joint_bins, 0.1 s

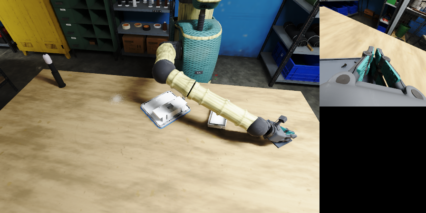R joints 111 12 64 79 0 -31 -76, 825 292 34, -1 89 -45, 100 1 -1, 6. Torso joints 302. Base. Camera 1247 -363 750, -68 4 -73, 7 100 -1

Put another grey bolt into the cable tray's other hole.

129 128 128 128 128 127 129 0 128 128 128 128
